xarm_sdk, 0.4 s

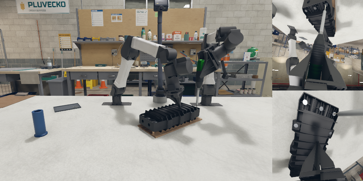R 331 48 86, 14 21 -97, 42 87 25, 2. L 302 146 224, 9 -82 -56, 99 10 1, 35. Camera 1019 -143 312, -97 -3 -22, -3 100 0
right.set_servo_cartesian([331.4, 48.5, 86.0, 165.6, 1.7, 153.8])
right.set_gripper_position(27)
left.set_servo_cartesian([301.8, 146.0, 223.9, 178.8, 55.9, 94.8])
left.set_gripper_position(399)

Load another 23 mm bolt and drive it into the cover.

right.set_servo_cartesian([331.3, 48.4, 86.0, 165.6, 1.7, 153.8])
right.set_gripper_position(29)
left.set_servo_cartesian([301.8, 146.0, 223.9, 178.8, 55.8, 94.8])
left.set_gripper_position(282)
